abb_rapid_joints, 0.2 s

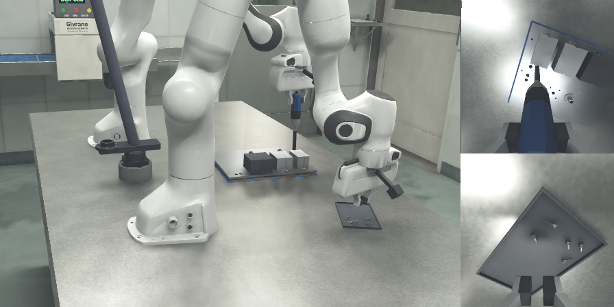R joints -27 18 12 147 3 17 -122, 488 -458 52, 0 8 -100, -97 -24 -2, 10. L joints 50 16 -9 116 8 45 -39, 509 -44 220, 1 -8 -100, -97 -26 2, 30. Camera -304 -1487 591, 36 88 -32, 93 -37 3
T_ROB_R: MoveAbsJ [-26.7,18.2,12.2,147.0,2.7,16.5,-121.7], vmax, fine, tool0;
T_ROB_R: g_MoveTo 10.3;
T_ROB_L: MoveAbsJ [50.2,15.6,-9.2,116.4,8.0,45.2,-39.1], vmax, fine, tool0;
T_ROB_L: g_MoveTo 30.3;

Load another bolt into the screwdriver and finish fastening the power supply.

T_ROB_R: MoveAbsJ [-23.0,20.2,7.1,146.0,-7.6,14.3,-124.9], vmax, fine, tool0;
T_ROB_L: MoveAbsJ [50.2,15.6,-9.2,116.3,8.0,45.3,-39.1], vmax, fine, tool0;
T_ROB_L: g_MoveTo 0.0;
